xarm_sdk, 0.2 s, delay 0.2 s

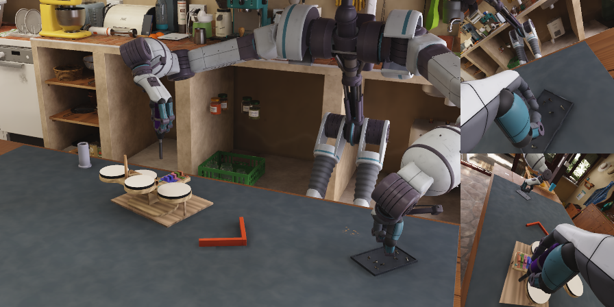R 615 -466 986, 0 -2 -100, 49 87 -2, 25, tips 22 35 153, 34 81 154, 9 81 155. L 731 305 789, -4 2 -100, 91 41 -3, 0, tips 24 -45 133, 27 -72 136, 9 -54 93. Base. Camera 2017 473 1547, -84 -41 -37, -44 90 0
right.set_servo_cartesian([615.2, -466.1, 986.0, -179.0, 0.6, 150.9])
right.set_gripper_position(181)
right.move_thumb(21.9, 35.2, 153.3)
right.move_index(33.8, 80.9, 154.4)
right.move_middle(8.8, 81.0, 154.5)
left.set_servo_cartesian([730.8, 304.5, 789.5, -178.5, -2.1, 114.1])
left.set_gripper_position(0)
left.move_thumb(24.2, -44.7, 133.0)
left.move_index(26.9, -71.7, 135.5)
left.move_middle(9.0, -53.9, 92.8)
base.move(0.0, 0.0, 0.0)

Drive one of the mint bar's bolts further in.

right.set_servo_cartesian([619.4, -410.5, 980.1, -178.6, 0.1, 166.2])
right.set_gripper_position(73)
right.move_thumb(23.8, 56.2, 147.2)
right.move_index(32.2, 70.0, 151.5)
right.move_middle(8.5, 70.0, 150.5)
left.set_servo_cartesian([730.7, 304.9, 788.8, -178.4, -2.1, 114.1])
left.move_index(26.9, -71.8, 135.5)
left.move_middle(8.9, -54.6, 92.2)
base.move(0.0, -0.1, 0.0)
